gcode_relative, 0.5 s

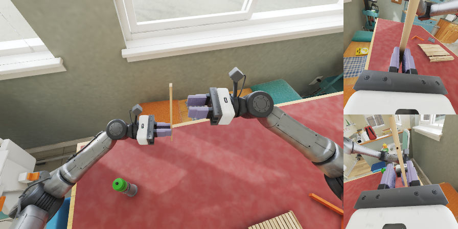R 472 -59 374, 0 100 0, 100 0 -2, 30. L 467 11 238, 0 -100 0, -100 0 2, 11. Base. Head 0 58. Camera 229 0 716, 54 0 -84, 0 -100 0

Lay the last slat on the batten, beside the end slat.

T1 G91 G1 X-0.2 Y-0.2 Z63.8
T2 G91 G1 X0.4 Y0.0 Z64.0 A0.0 B0.0 C0.0 S0.0
